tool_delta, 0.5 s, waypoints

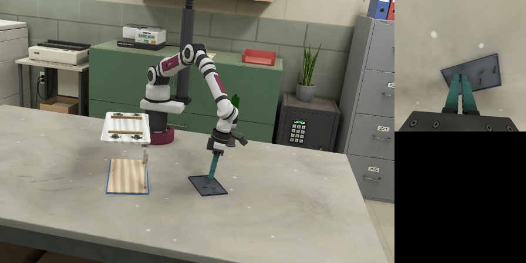R 108 640 1424, -13 99 3, -7 2 -100, 6. Camera 669, 3 32 95, 100 -9 0

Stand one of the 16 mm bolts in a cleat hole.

R412487439537541513494
